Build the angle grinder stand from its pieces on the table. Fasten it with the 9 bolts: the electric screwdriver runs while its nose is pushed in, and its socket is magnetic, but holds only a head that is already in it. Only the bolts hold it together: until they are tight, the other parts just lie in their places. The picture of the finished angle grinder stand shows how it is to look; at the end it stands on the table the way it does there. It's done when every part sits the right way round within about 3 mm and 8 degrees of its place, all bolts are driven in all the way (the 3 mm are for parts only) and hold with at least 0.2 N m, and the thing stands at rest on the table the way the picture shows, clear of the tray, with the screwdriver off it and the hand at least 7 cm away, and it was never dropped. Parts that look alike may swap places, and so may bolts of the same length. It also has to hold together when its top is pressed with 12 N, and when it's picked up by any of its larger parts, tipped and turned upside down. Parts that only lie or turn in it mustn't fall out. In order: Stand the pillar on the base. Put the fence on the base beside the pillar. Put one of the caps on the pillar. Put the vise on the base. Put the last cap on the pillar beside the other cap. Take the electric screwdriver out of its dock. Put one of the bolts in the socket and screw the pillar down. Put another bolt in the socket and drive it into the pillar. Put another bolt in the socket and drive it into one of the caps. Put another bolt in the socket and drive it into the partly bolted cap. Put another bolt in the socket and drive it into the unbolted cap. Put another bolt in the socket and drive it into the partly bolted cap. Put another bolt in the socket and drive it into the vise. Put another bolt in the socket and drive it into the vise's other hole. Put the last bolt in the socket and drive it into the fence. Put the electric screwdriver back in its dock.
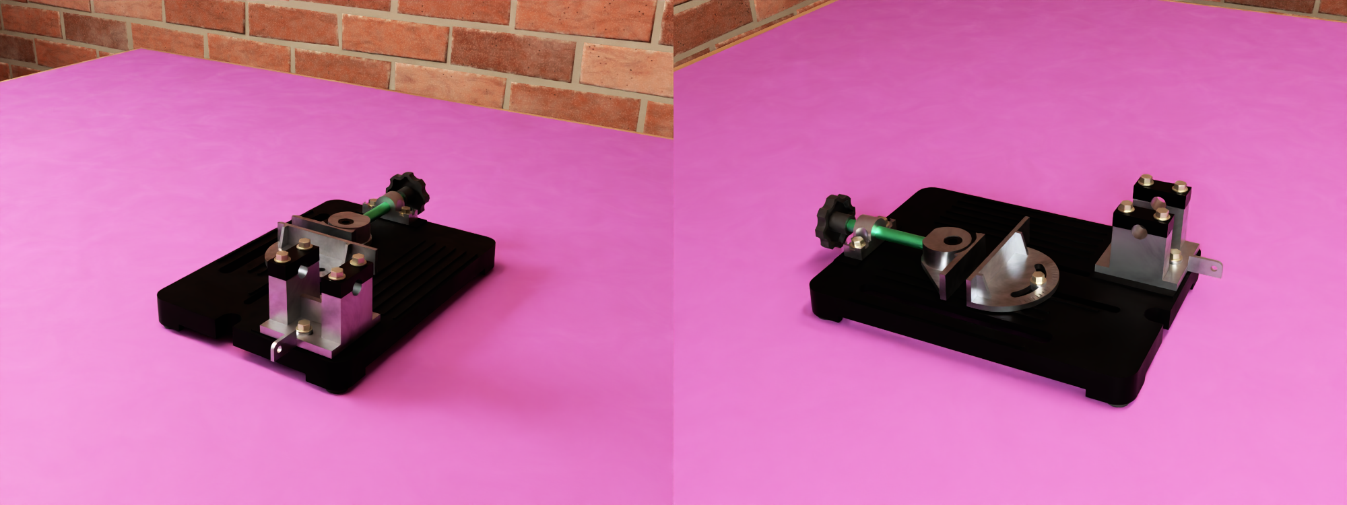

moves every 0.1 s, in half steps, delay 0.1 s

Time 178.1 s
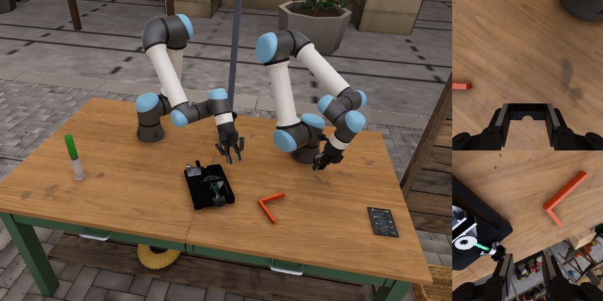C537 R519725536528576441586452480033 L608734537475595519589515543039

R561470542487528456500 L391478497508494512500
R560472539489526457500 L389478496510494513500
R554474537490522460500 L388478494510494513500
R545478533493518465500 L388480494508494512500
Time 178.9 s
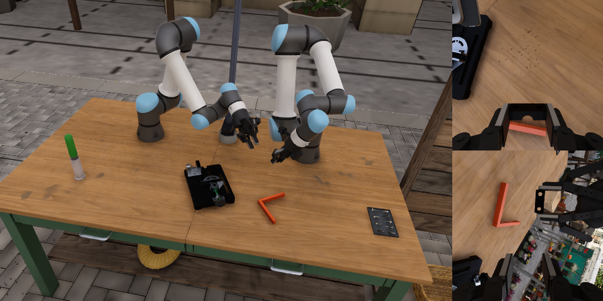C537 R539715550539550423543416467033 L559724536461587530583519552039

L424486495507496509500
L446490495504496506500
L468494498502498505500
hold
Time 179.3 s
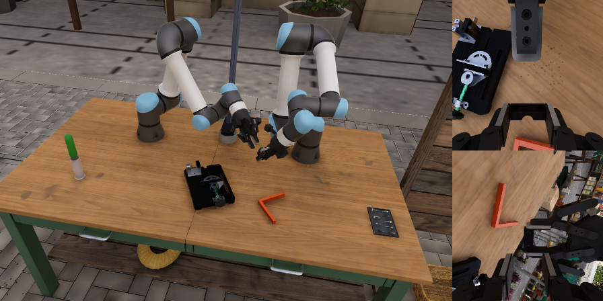C537 R539715550539549422543416468033 L546722535457584532582520554039

hold
hold
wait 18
R503504493
R505508483502500501500
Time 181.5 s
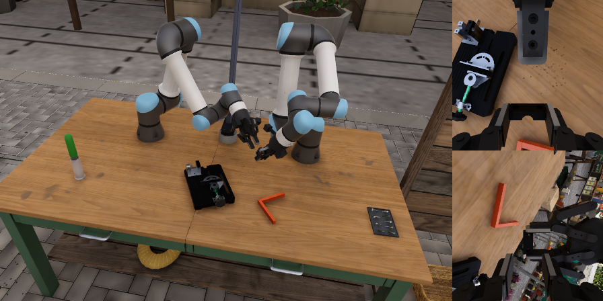C537 R539715550539549422543416468033 L546722535457584532581521554039

R509516471
R514518465501502503500
R516520465
R515518469
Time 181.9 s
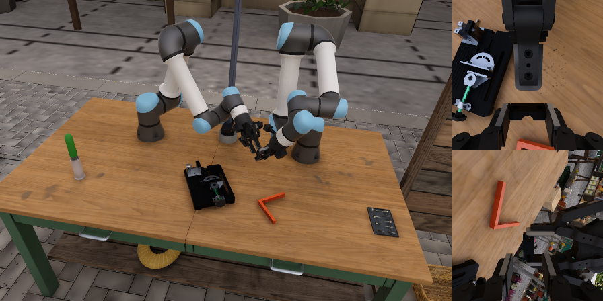C537 R542719544538551423544417466033 L546722535457584532581521554039

R509514478
R506508485
R504506491
R502504494
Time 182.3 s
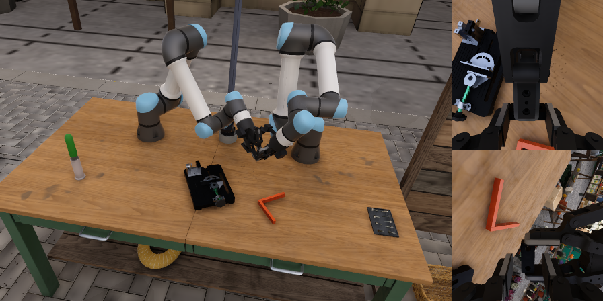C537 R544721539538551423544417466033 L546722535457584532581521554039

hold
hold
R500500500500500500467
hold
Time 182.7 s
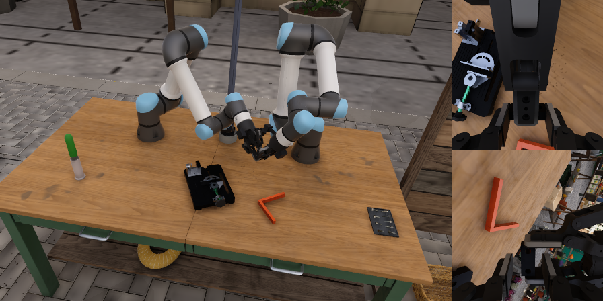C537 R544722539538551423544417466032 L546722535457584532581521554039

hold
hold
hold
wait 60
L500500500500500500515
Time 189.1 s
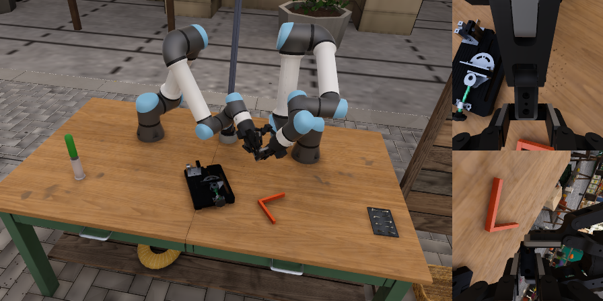C537 R544722539538551423544417466015 L546722535456584532581521554039

L500500500500500500512
hold
hold
hold
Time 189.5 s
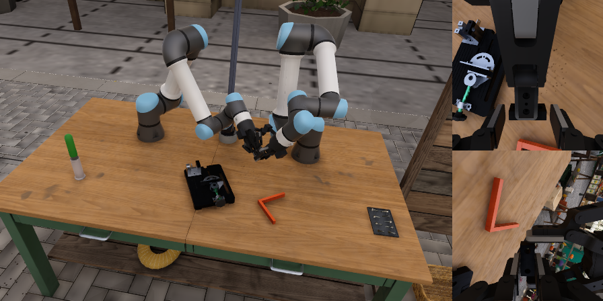C537 R544722539538551423544417466015 L546722535456584532581521554051

L503496497
L507488494
L510478491
L516468487
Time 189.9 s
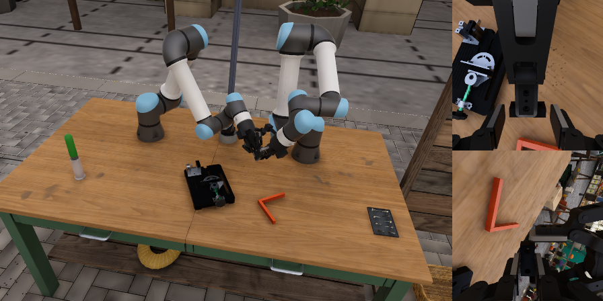C537 R544722539538551423544417466015 L547720534456584532581521554051

L530454480501498498500
L543444474502496494500
R493500501501498503500 L560454468501492492500
R482502501503496508500 L581476464501486487500
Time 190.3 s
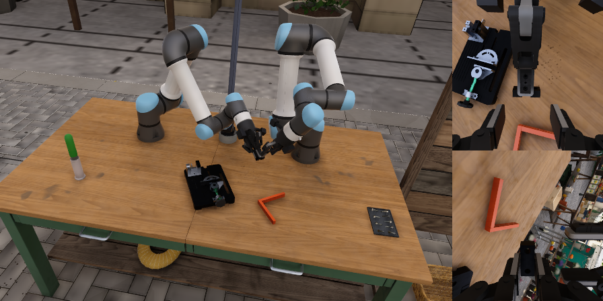C537 R544722539538551423544417466015 L555710530458585531580519556051

R469504503505494515500 L592498464502484484500
R457506504507490520500 L596512465502484484460
R445506508509486525500 L598520466500482483460
R434508508511484530500 L600524467499482482469
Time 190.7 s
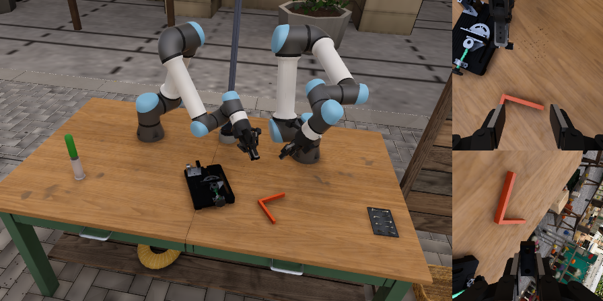C537 R536723540536558427556424467015 L574710522463589527574511566024

R428508508515482532500 L600526467499482482500
R425508509517480533500 L595528467499482482500
R423508510517478533500 L595530467499482482500
R420508511519478533500 L599530469499482482500
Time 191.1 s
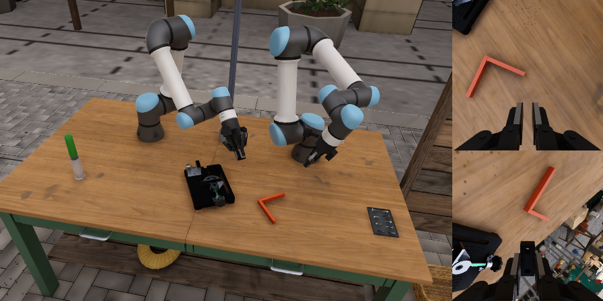C537 R520725542531573439576443470015 L596715514470593521565504576010

R422508512520476532500 L598530470498482484500
R424508513520474532500 L597530468496480483500
R426506513520474530500 L596530465496480483500
R423506514523474529500 L598530464496480483500
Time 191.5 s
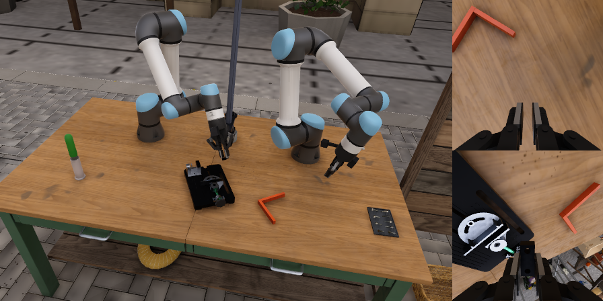C537 R503727545523586455592465480015 L616721507478596516554499584010

R424506513523472529500 L600530467495480485500
R426508511522472526500 L599532469493480484500
R426510511523472524500 L599530469493480484500
R425514511523470522500 L598528470493480484500
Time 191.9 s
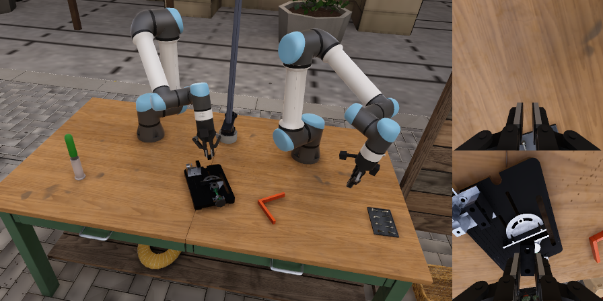C537 R487729548514595474599485497015 L638728500485598510540497591010

R426518511522470520500 L598528470493480486500
R429524510523472518500 L599526469493480486500
R441532508519474516500 L597526468494482487500
R457538504516476513500 L590528469494482489500
